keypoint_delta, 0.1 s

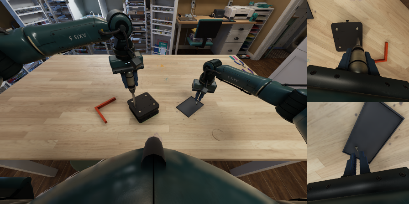R 267 467 447, 0 100 0, -98 0 17, 10. L -94 289 363, 0 100 0, -94 0 -34, 33. Base. Head 0 48. Camera 1271, 0 74 67, 100 0 0

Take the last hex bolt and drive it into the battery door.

R501504500504500498496500502 L500499500531500511470500489 B500500500 E500500
